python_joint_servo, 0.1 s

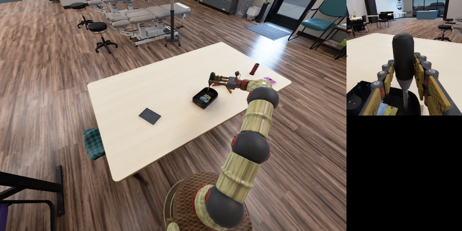R joints 36 55 16 54 82 87 55, 811 -229 159, 56 82 -15, 83 -56 0, 36. Torso joints 71. Base. Camera 48 177 794, 58 -8 -81, -13 -99 0
arm.servo_j([0.630, 0.961, 0.276, 0.939, 1.434, 1.516, 0.964])
arm.gripper.move(0.036)
torso.move(0.071)
base.move(0.000, 0.000, 0.000)

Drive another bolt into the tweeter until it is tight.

arm.servo_j([0.629, 0.961, 0.281, 0.943, 1.433, 1.504, 0.951])
arm.gripper.move(0.000)
